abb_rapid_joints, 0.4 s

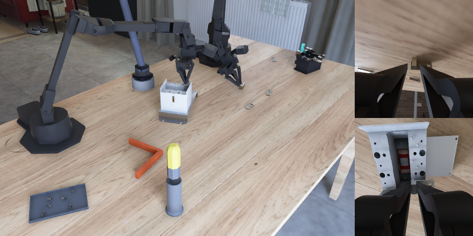R joints 63 27 69 -2 81 33, 290 -29 133, 5 3 -100, -50 86 0, 7. L joints 58 5 135 -58 44 121, 329 270 30, 59 17 -79, -31 95 -2, 22. Camera 1019 -832 664, -59 60 -54, 72 69 -1
T_ROB_R: MoveAbsJ [63.2,26.8,69.4,-1.9,80.8,33.2], vmax, fine, tool0;
T_ROB_R: g_MoveTo 7.2;
T_ROB_L: MoveAbsJ [57.7,5.3,134.9,-57.6,44.5,120.6], vmax, fine, tool0;
T_ROB_L: g_MoveTo 21.5;

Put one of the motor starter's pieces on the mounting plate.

T_ROB_R: MoveAbsJ [63.2,26.9,69.6,-1.8,80.7,33.2], vmax, fine, tool0;
T_ROB_R: g_MoveTo 0.0;
T_ROB_L: MoveAbsJ [57.6,5.1,135.0,-57.6,44.2,120.4], vmax, fine, tool0;
T_ROB_L: g_MoveTo 20.7;
